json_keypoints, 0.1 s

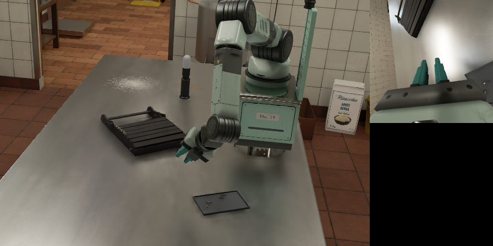R 248 360 120, 49 -53 -70, -82 -1 -57, 20. Camera 143 1740 874, 7 -90 -42, -99 -11 6
{"arm": {"points": [189.6, 423.1, 203.8, 264.8, 360.1, 131.8, 231.8, 359.8, 108.8]}}

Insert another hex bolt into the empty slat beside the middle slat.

{"arm": {"points": [134.0, 432.7, 186.3, 222.6, 384.5, 118.2, 190.5, 369.6, 99.0]}}
